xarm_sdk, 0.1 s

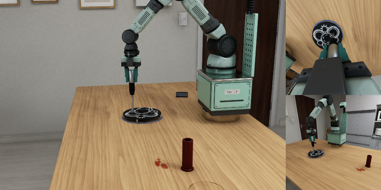R 466 -57 213, 0 0 -100, 97 -26 0, 34. Camera 613 1656 594, -11 -96 -26, -99 12 -2
arm.set_servo_cartesian([465.6, -57.3, 213.5, -179.8, 0.1, 75.2])
arm.set_gripper_position(310)

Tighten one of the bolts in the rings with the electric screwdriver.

arm.set_servo_cartesian([465.5, -57.3, 209.5, -180.2, 0.2, 75.2])
arm.set_gripper_position(0)
